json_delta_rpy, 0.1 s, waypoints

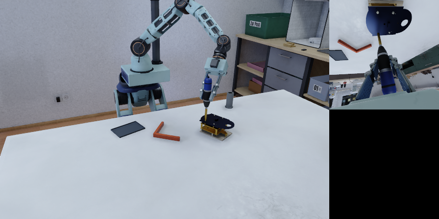R 606 145 202, 45 -53 -72, 76 65 -1, 34. Base. Camera 1581 -430 663, -85 32 -43, 35 93 -1

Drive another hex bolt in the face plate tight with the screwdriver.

{"arm": {"position": {"x": -0.3, "y": -0.8, "z": -3.0}, "rotation": {"roll": -0.6, "pitch": -0.4, "yaw": -0.2}, "grip": 0.14}, "base": {"forward": 0.2, "left": -0.5, "turn_left": 0.0}}
